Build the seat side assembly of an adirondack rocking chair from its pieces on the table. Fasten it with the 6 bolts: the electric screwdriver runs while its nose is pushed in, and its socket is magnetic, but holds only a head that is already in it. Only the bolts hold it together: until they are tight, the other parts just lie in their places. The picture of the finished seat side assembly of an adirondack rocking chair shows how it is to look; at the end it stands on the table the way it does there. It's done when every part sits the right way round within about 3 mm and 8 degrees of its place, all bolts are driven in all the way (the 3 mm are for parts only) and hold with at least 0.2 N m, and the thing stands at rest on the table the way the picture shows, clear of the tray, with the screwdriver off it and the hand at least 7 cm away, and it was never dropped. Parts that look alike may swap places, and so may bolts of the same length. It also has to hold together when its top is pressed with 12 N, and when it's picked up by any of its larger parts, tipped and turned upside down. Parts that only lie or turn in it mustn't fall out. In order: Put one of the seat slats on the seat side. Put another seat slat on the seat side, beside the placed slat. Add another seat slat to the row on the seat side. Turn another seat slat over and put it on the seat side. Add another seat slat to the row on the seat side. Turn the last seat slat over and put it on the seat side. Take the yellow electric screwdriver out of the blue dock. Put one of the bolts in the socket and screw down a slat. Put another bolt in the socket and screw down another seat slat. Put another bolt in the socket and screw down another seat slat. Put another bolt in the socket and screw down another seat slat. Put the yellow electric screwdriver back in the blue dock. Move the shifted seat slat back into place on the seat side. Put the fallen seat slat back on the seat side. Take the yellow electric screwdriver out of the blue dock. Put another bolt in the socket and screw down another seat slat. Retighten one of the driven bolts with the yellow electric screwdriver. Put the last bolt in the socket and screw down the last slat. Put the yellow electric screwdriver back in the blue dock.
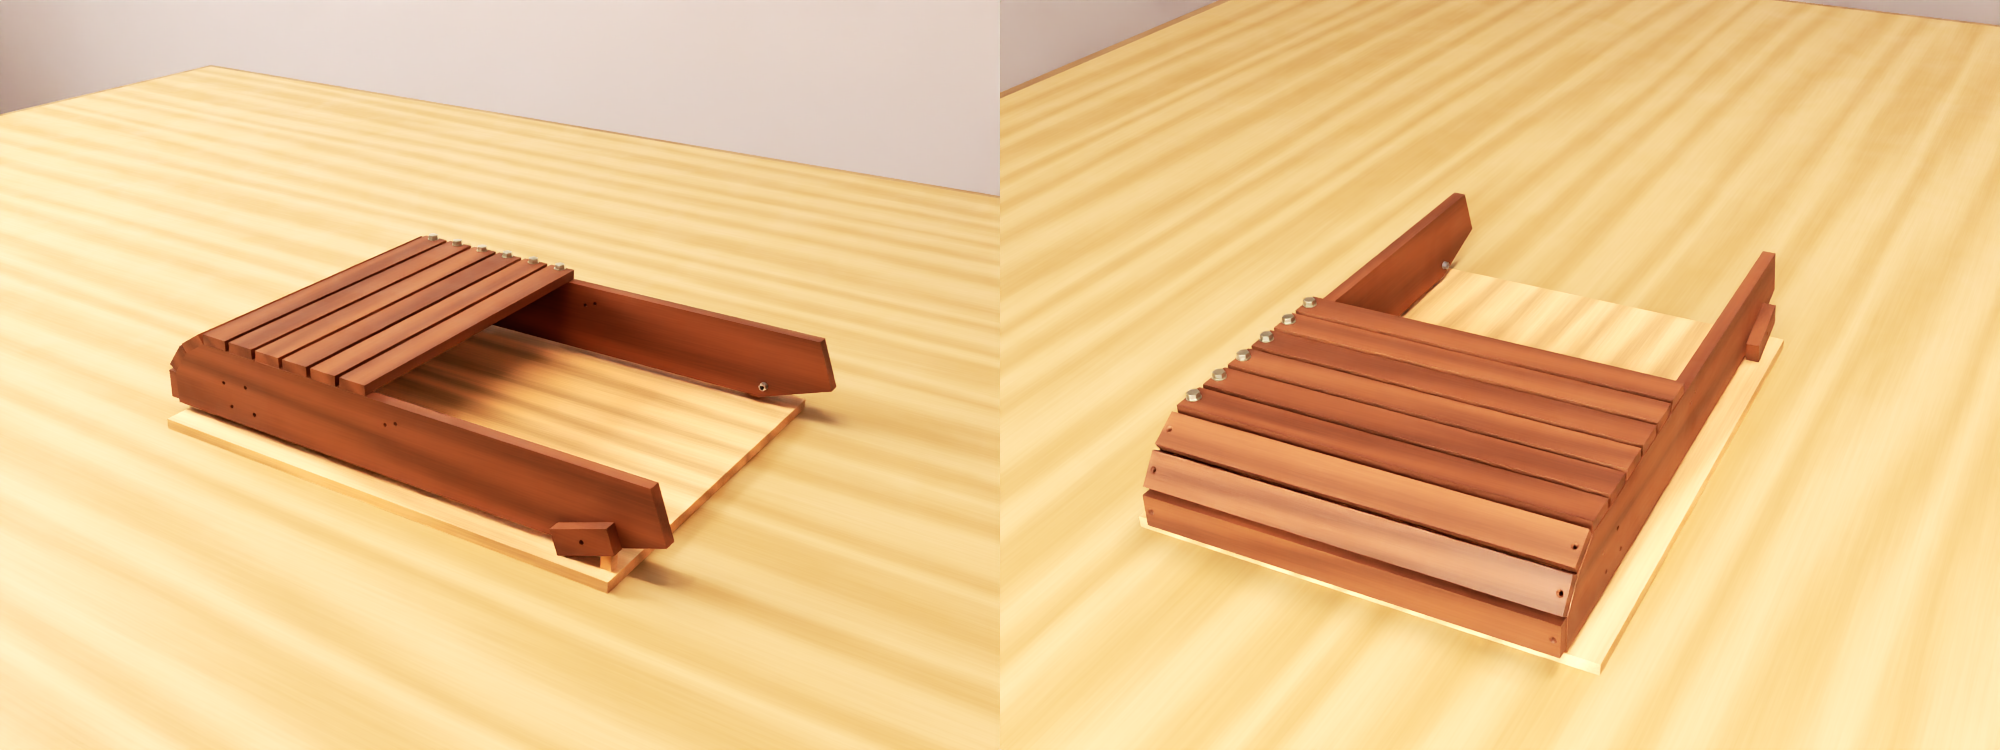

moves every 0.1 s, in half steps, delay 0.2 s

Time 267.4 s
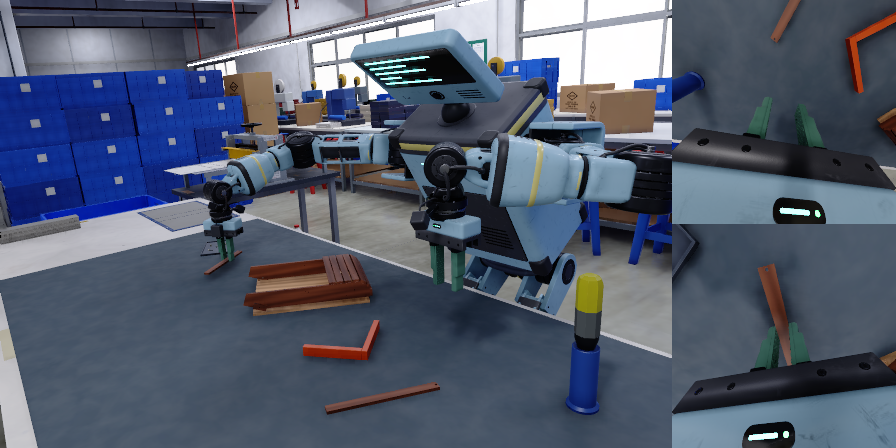C516 R409623615501600500595499468015e472548654 L544592455500600500444500583033e620547444

R526438480501466496500e506470507 L429530446500524500500e432506515
R545450464501442494500 L427530444500524500500
R557474453498426492500 L427530444498522502500
R563494450498416490500 L429536448498522502504
R564498445495414489500 L444540461498518500500
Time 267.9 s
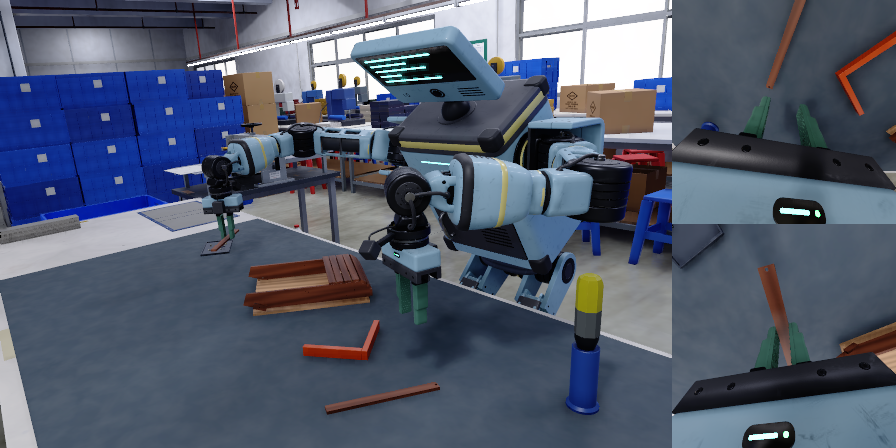C516 R414605610503600500600497492015e473540657 L526599441501600501463500593038e602550447

R563498443494414489500e497494488 L462548476498512500500
R563498443492414490500 L479546486
R562498446490416490500 L491536496498502502500
R562498446490416490500 L496516501
R564498447488414490500 L498506500
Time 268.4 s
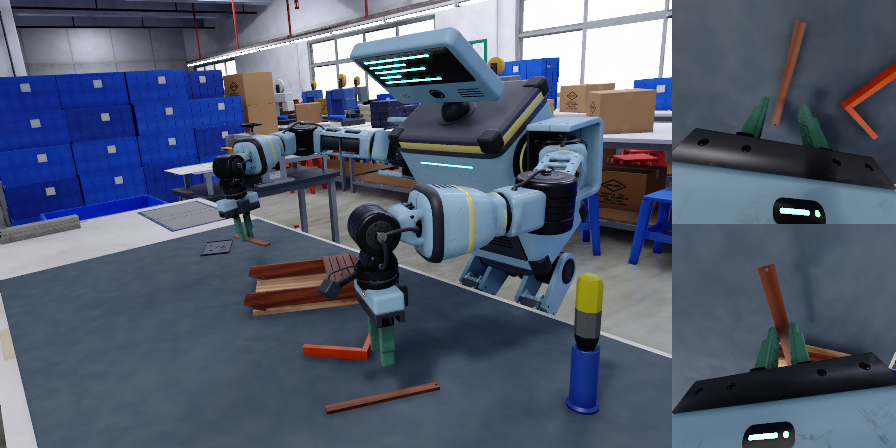C516 R431604596511599502573491567015e473540655 L513611432501600501476500597042e586555454

R564496445485414489500e494496475
R564498445485414489500 Le502492498
R562496446485416489500 L502500500
R561494444481416490500
R564502447481418488500
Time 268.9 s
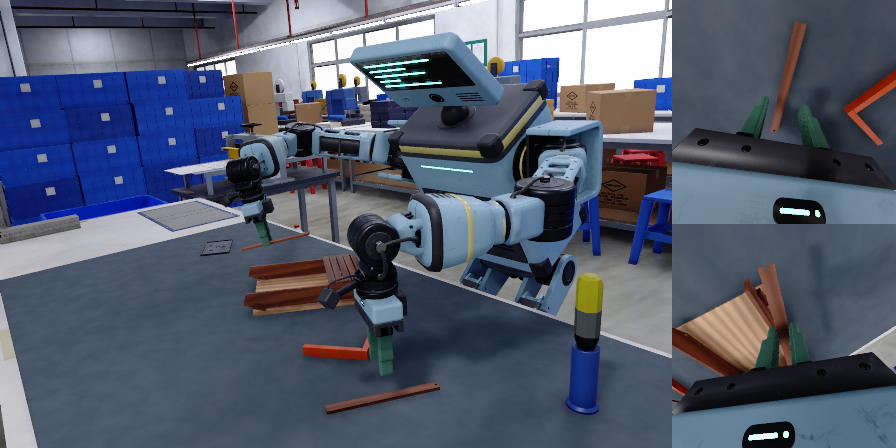C516 R449604581520598503500497600015e471539648 L513614432501600500476500597042e586557453

R562494446479418488500
R560494448477418489500
R562494448477418489500
R564496445475418489500
R561500444473420489500
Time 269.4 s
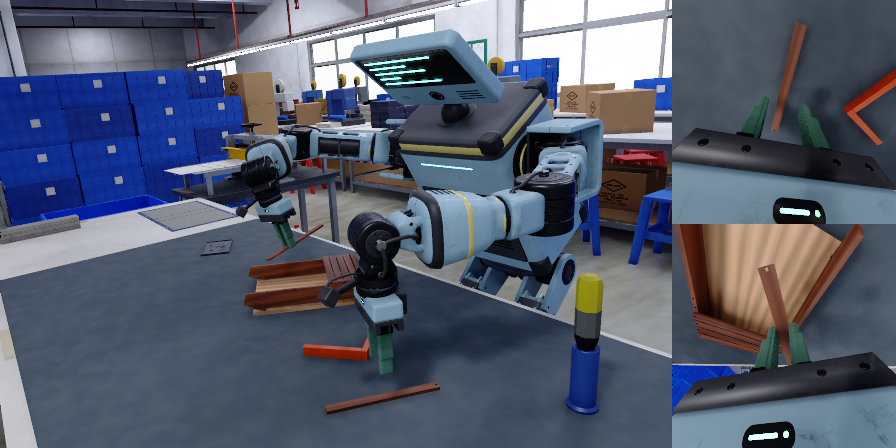C516 R466603566528596504430518569015e469541639 L513613432500600500476500597042e586556454

R558508448475426489500
R550518456477436491500e499516457
R532530470484458493500
R514540487491480496500
R506542499
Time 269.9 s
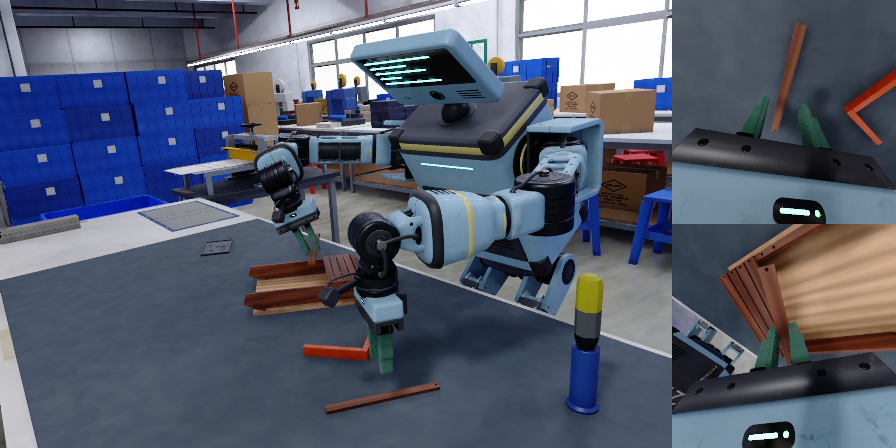C516 R482604552535594505406535500015e468546626 L513613432500600500476500597042e586555454

R500530502
R498516502
hold
R500500500
hold
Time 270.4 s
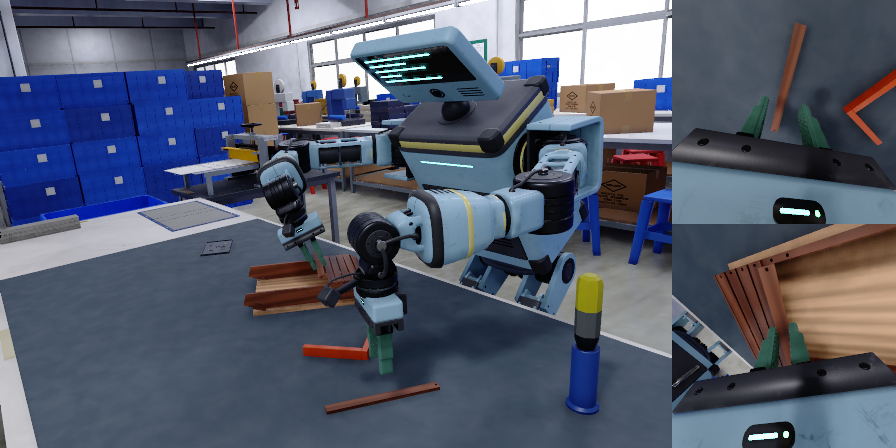C516 R484612551536593504407536490015e468550625 L512613432500600500476500597042e586555454

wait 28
R500502498 L500506500500500500496
R501506496 L500520498
R503508493 L499534496500500500493
R502508491 L498544498
R500508492 L498544500500500500497
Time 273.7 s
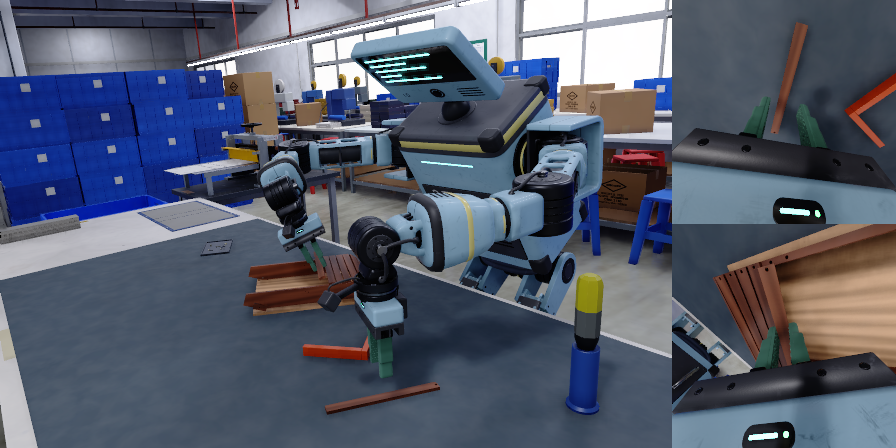C516 R484613550536593504407536491015e468550624 L512616431500600500476500597032e586556454

R499508496 L498540500
R500506498 L496534501
R502504500 L496524501
R502504502 L498516500
R500504502 L500510500
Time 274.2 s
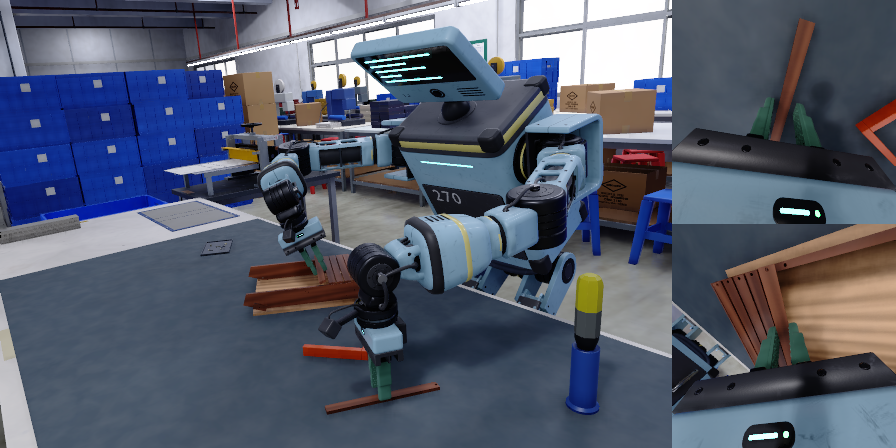C516 R484615549536593504407536491015e468552622 L512627431500600500476500597028e584561456

R500504502 L500508500
L500508500
R500502502 L500506500
R500502500 L500504500
hold
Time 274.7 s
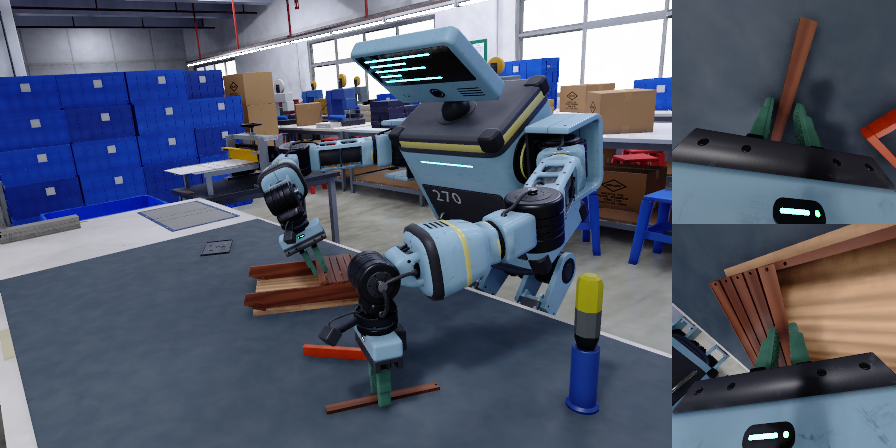C516 R485616549536593504407536491015e468552623 L512629431500600500476500597028e584563456

hold
L498500500500500500480
hold
L500500500
hold
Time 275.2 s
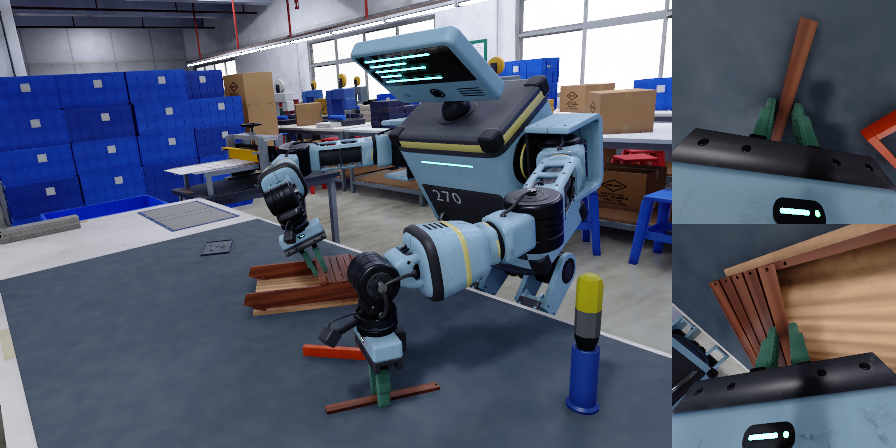C516 R484616549536593504407536491015e468552623 L511630431500600500476500597017e583563456

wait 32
R500500500500500500515
R500500500500500500507
hold
hold
hold
